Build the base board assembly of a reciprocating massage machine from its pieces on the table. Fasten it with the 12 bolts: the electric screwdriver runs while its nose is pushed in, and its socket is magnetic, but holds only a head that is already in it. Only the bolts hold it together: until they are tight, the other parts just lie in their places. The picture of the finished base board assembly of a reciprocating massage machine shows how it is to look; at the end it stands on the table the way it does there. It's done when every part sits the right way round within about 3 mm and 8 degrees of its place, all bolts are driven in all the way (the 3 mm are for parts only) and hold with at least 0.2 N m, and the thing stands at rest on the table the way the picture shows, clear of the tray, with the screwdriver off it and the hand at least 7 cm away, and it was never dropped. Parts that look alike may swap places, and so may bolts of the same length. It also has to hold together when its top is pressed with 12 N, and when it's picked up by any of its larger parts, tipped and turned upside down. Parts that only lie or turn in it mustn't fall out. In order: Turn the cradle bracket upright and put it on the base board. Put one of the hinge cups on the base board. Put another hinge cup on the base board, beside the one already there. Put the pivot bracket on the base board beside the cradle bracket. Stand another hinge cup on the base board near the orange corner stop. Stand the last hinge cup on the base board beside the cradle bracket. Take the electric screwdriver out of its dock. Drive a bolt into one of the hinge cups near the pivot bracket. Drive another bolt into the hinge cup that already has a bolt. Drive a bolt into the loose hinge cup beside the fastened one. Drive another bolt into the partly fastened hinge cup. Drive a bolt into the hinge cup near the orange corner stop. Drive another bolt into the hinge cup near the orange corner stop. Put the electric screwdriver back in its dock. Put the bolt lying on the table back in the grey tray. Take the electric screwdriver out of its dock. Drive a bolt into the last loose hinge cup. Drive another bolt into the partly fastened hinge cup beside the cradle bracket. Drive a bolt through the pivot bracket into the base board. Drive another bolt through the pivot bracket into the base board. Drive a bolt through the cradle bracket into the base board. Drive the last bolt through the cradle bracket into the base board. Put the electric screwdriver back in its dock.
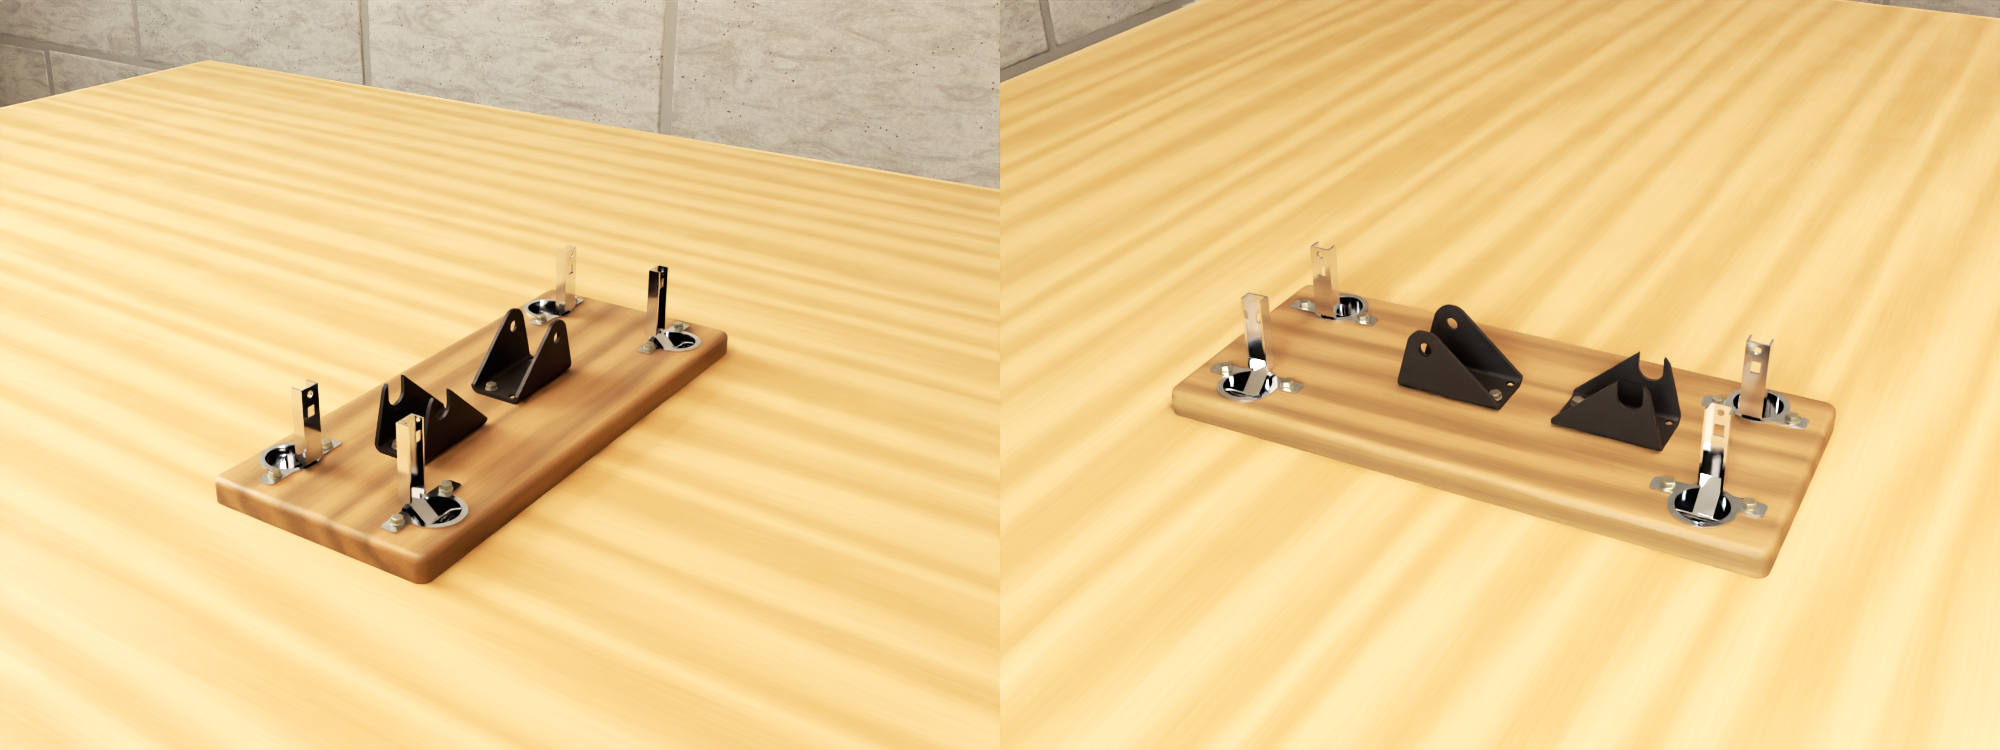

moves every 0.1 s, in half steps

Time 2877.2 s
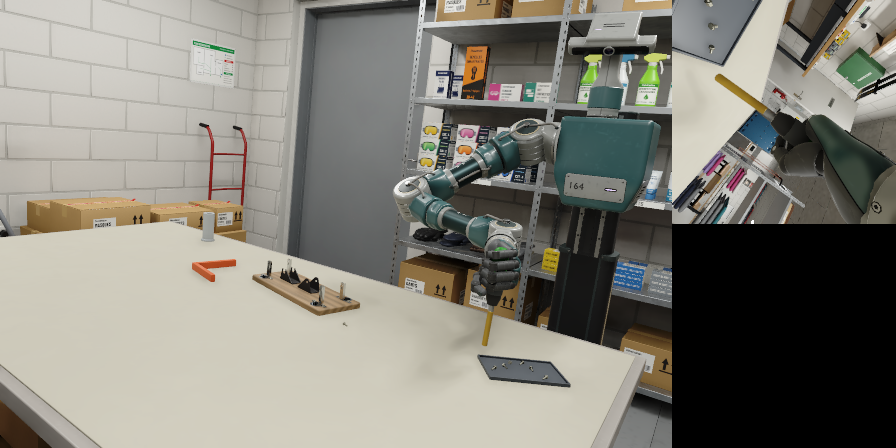C511 R568565478414510450551512415000t535564602i520538567m505537566r490535560l477533558e558544593

R537524469494480496500
R521528487497484497500l501507492
R509522496499488498500
R504514500
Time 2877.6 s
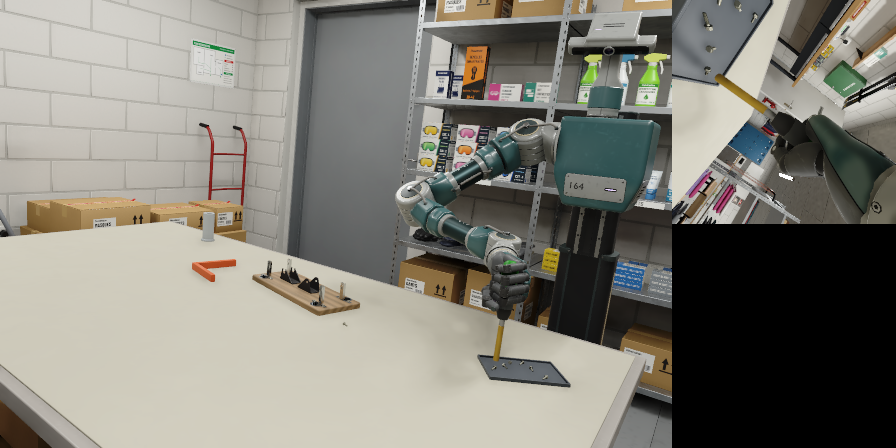C511 R573571473421510440561508421000t535564602i520538567m505537566r491535561l478534558e559546592

R502506499
hold
hold
Rm500508493
hold
R503498501
hold
Ri500508489
hold
hold
Rl500506491
Rr498511496
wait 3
Ri501508489
Rm500508494
hold
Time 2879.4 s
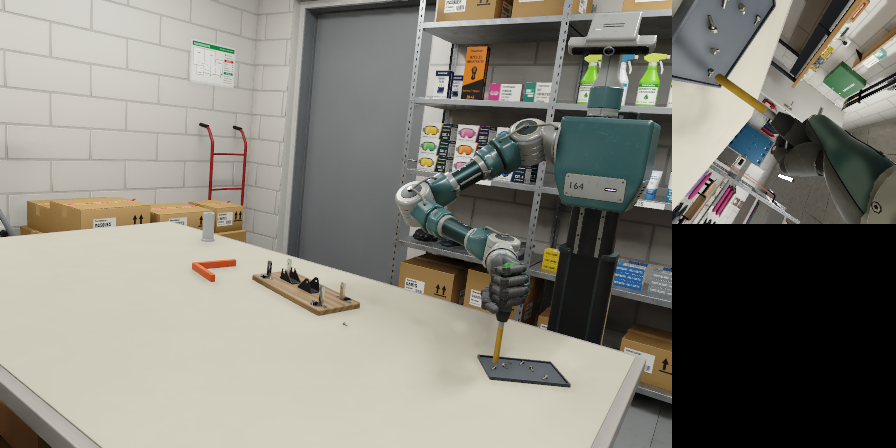C511 R573572473421510439561508421000t535564602i520538567m505537566r490535560l477533557e559547592

hold
hold
hold
hold
hold
hold
Rm500507493
hold
hold
Rr499511496
hold
hold
hold
hold
Rl501507492
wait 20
Rm499508494l500506492
Rr498511495
hold
hold
hold
hold
hold
hold
hold
Rm500507493
hold
hold
Rr499511496
hold
hold
Rl501507492
hold
Rr498511496
hold
hold
hold
hold
hold
hold
Rm500508494
hold
Rl500506492
hold
Rr499511496
hold
hold
Rm500507493
hold
hold
hold
hold
hold
hold
hold
hold
hold
hold
Rl501507491
Ri500508490
hold
hold
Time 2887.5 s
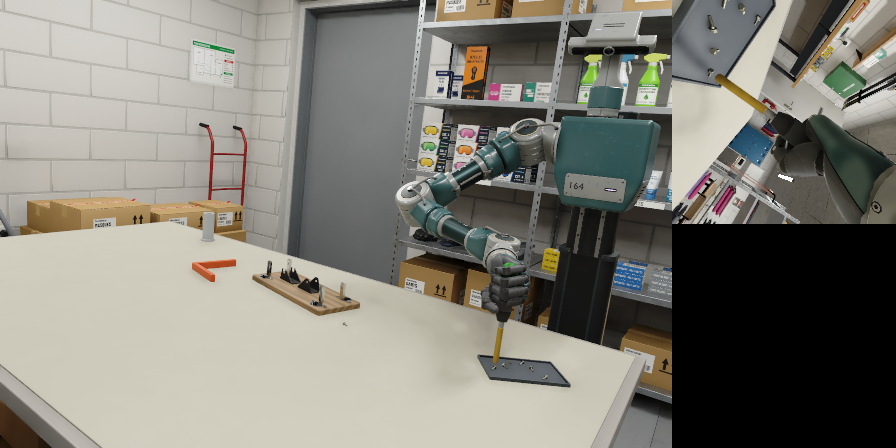C511 R573572473421510439561508421000t535564602i520539567m506537566r490535561l478534557e559547592

hold
hold
Rr498511496
hold
hold
Ri501508489
hold
hold
Rl500506492
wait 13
Rm499508494r499511495
hold
hold
R503500501502498499500
R504502498501492497500
R503506497499490498500m500507493
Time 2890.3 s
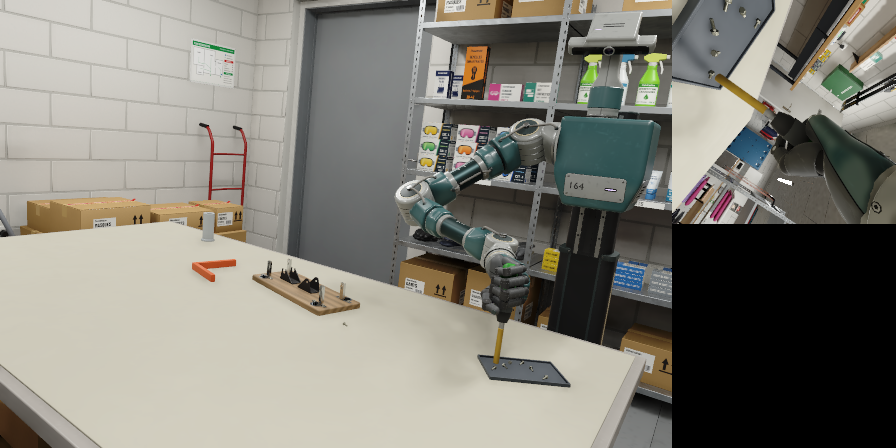C511 R574572472423511437564508424000t535564602i520539567m505538567r491535560l477533557e559546593

R503508497500494500500l501507491
R504508498500496500500
R504504498
R500502500
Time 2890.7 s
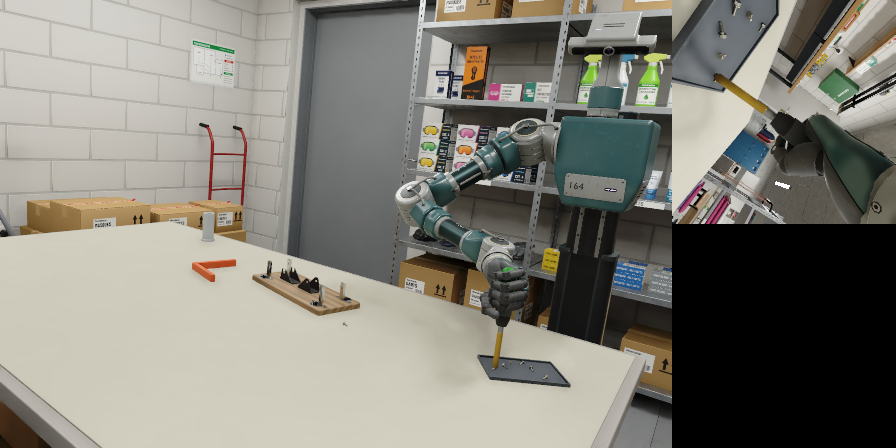C511 R574574472425510435566508425000t535564602i520539567m505537566r491535560l478534557e559547593

R503500501
hold
Rr498511496
hold
hold
Ri500508488
Rr499511496
hold
hold
hold
Rl500506492
hold
hold
hold
Ri501508489
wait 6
Rr498511496
Rl501507492
hold
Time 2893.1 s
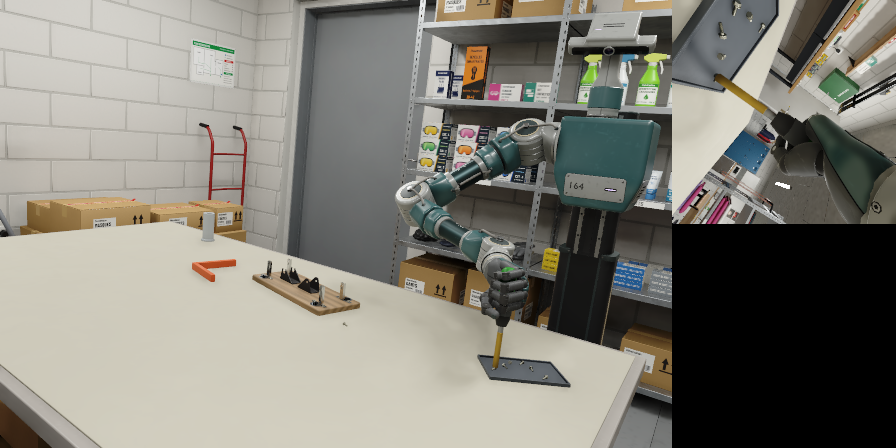C511 R574574472425511435566508425000t535564602i520538567m505537566r490535560l477533557e559547593

hold
Rm500508493
hold
hold
hold
